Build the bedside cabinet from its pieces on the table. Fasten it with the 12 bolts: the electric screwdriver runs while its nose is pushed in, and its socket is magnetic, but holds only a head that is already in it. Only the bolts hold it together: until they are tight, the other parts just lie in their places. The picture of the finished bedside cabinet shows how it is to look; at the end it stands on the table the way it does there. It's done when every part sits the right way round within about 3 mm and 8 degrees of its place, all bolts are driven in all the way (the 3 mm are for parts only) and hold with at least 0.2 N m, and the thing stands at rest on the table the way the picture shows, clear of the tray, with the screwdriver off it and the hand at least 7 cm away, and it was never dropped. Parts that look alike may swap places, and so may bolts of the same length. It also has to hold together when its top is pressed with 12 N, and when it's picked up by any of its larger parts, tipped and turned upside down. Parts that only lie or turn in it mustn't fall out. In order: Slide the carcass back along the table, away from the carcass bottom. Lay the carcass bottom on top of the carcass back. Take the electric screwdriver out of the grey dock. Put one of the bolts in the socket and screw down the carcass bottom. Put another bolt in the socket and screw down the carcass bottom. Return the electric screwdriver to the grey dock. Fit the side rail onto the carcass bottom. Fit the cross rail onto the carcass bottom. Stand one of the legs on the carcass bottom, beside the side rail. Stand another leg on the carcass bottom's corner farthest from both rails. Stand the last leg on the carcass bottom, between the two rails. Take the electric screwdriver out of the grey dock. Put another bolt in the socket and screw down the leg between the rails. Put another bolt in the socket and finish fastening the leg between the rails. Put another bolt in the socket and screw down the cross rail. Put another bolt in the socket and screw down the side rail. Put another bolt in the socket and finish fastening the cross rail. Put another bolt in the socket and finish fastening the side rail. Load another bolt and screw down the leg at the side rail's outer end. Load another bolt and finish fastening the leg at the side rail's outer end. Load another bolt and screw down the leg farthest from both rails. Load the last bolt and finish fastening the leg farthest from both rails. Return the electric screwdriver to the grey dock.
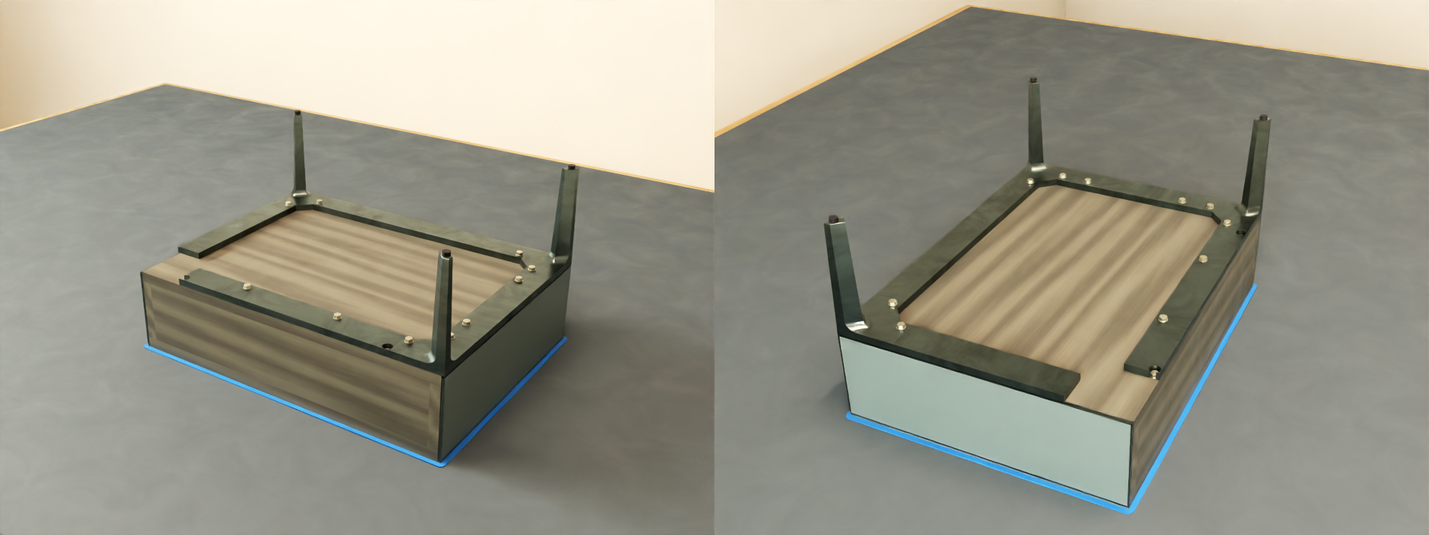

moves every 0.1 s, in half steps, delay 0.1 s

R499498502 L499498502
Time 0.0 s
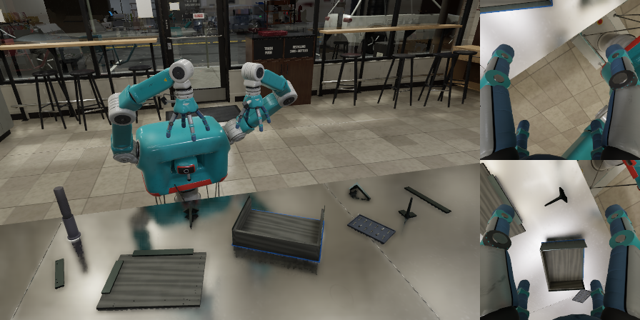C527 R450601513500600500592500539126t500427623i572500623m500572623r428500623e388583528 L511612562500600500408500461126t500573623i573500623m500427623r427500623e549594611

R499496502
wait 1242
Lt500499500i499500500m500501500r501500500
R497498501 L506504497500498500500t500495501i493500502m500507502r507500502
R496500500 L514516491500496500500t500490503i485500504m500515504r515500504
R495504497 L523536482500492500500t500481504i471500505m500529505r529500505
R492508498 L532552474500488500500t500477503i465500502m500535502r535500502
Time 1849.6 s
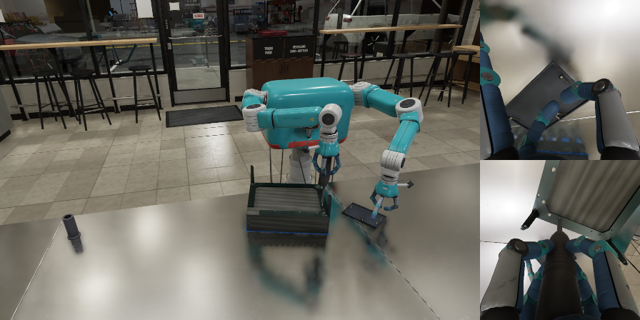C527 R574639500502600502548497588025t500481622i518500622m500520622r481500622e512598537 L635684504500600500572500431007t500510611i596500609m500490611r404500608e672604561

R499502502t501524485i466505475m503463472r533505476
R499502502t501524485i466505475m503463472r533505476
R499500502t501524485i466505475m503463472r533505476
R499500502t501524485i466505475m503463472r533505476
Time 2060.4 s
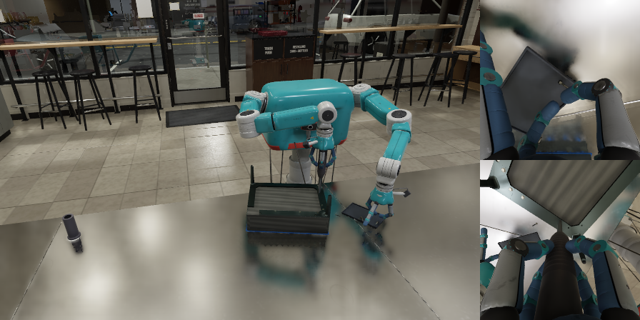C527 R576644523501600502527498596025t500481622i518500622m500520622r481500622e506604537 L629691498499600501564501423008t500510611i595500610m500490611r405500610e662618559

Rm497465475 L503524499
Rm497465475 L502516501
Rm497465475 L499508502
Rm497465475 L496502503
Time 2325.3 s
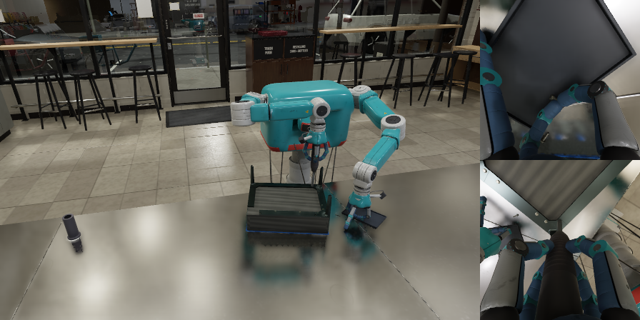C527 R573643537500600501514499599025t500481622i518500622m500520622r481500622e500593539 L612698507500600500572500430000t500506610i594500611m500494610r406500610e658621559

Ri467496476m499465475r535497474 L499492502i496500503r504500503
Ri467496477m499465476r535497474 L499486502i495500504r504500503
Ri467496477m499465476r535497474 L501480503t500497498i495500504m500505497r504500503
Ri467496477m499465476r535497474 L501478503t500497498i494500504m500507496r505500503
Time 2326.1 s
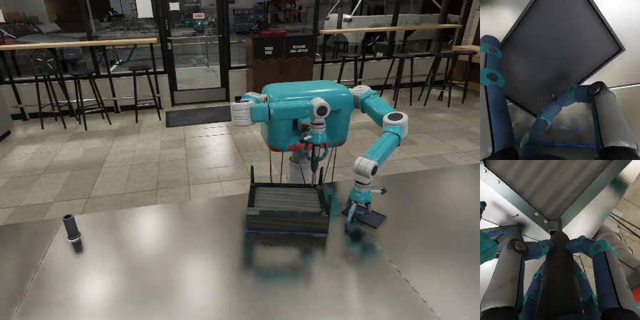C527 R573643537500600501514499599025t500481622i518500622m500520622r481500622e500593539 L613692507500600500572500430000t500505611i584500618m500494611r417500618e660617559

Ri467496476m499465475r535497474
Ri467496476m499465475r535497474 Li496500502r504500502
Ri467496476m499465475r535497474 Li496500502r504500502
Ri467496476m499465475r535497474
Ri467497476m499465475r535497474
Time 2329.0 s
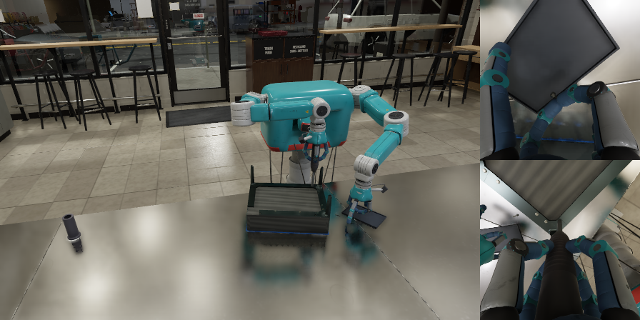C527 R573643537500600501514499599025t500481622i518500622m500520622r481500622e500593539 L613689507499600500570500428000t500505611i576500622m500494611r424500622e661616559

Ri467497476m499465475r535497474 L497490505495530506500
Ri467497476m499465475r535497474 L499490506494532508500
Ri467497476m499465475r535497474 L502488505492534507500
Ri467497476m499465475r535497474 L503488504492534507500
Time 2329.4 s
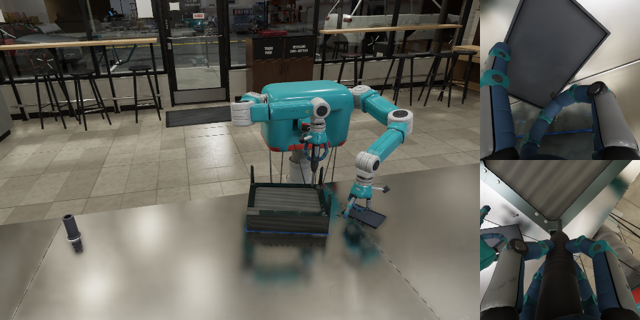C527 R573643537500600501514499599025t500481622i518500622m500520622r481500622e500593539 L612688508494600496551499414000t500505611i576500622m500494611r424500622e666615560

Ri467497476m499465475r535497474 L500490504494534508500
Ri467497476m499465475r535497474 L499490506494534508500
Ri467497476m499465475r535497474 L499488506494534508500
Ri467497476m499465475r535497474 L499488506494536508500
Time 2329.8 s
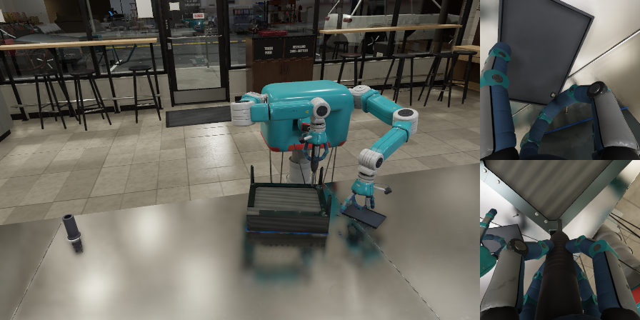C527 R573644537500600501514499599025t500481622i518500622m500520622r481500622e500593539 L612686509488599493531497405000t500505611i576500622m500494611r424500622e670615561

Ri467497476m499465475r535497474 L501490507492536507500
Ri467497476m499465475r535497474 L501492507492534507500
Ri467497476m499465475r535497474 L500490504494534508500
Ri467497476m499465475r535497474 L500490504494534508500
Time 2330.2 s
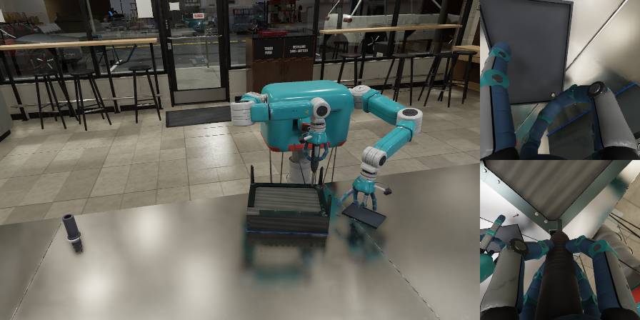C527 R573643537500600501514499599025t500481622i518500622m500520622r481500622e500593539 L612684510479597492501492400000t500505611i576500622m500494611r424500622e676616563

Ri467497476m499465475r535497474 L500490504494534508500
Ri467497476m499465475r535497474 L502490505492534507500
Ri467497476m499465475r535497474 L502488505492534507500
Ri467497476m499465475r535497474 L502488505492534507500
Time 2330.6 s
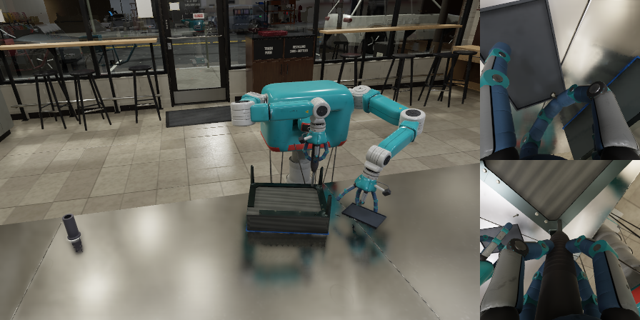C527 R573643537500600501514499599025t500481622i518500622m500520622r481500622e500593539 L612682511472596492476485404000t500505611i576500622m500494611r424500622e679617564

Ri467497476m499465475r535497474 L502488505490534506500
Ri467497476m499465475r535497474 L501490507487532507500
Ri467497476m499465475r535497474 L498490508486532506500
Ri467497476m499465475r535497474 L499488506484532505500
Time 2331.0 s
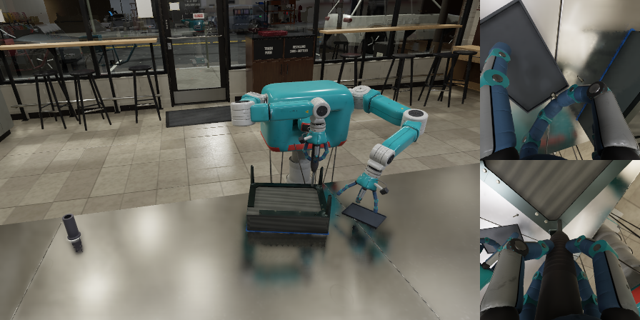C527 R573644537500600501514499599025t500481622i518500622m500520622r481500622e500593539 L612681513465593493453476415000t500505611i576500622m500494611r424500622e683618566

Ri467497476m499465475r535497474 L500488504483530507500
Ri467497476m499465475r535497474 L500490504483530507500
Ri467497476m499465475r535497474 L500490504481530506500
Ri467497476m499465475r535497474 L497490505481530506500
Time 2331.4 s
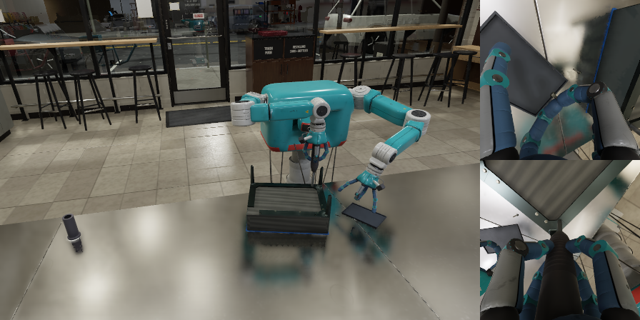C527 R573643537500600501514499599025t500481622i518500622m500520622r481500622e500593539 L612679514460591490438465430000t500505611i576500622m500494611r424500622e686619568

Ri467497476m499465475r535497474 L500490504481530506500
Ri467497476m499465475r535497474 L502490505481530506500
Ri467497476m499465475r535497474 L501490507481530506500
Ri467497476m499465475r535497474 L501490507481530506500
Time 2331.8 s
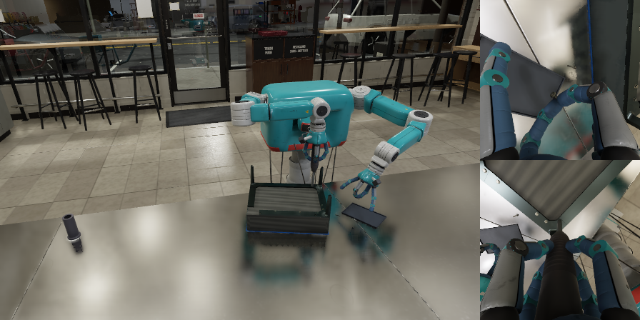C527 R573644537500600501514499599025t500481622i518500622m500520622r481500622e500593539 L612677515452587487425452455000t500505611i576500622m500494611r424500622e690621571

Ri467497476m499465475r535497474 L500490504483530507500
Ri467497476m499465475r535497474 L500490504484530505500
Ri467497476m499465475r535497474 L500490504482530504500
Ri467497476m499465475r535497474 L500490504481532506500
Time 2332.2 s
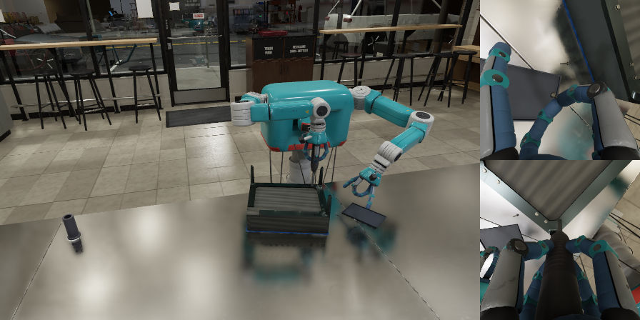C527 R573643537500600501514499599025t500481622i518500622m500520622r481500622e500593539 L612675516446583487419444480000t500505611i576500622m500494611r424500622e693623573

Ri467497476m499465475r535497474 L500490504481530506500
Ri467497476m499465475r535497474 L500488504481530506500
Ri467497476m499465475r535497474 L500486504481530506500
Ri467497476m499465475r535497474 L501488503479528505500
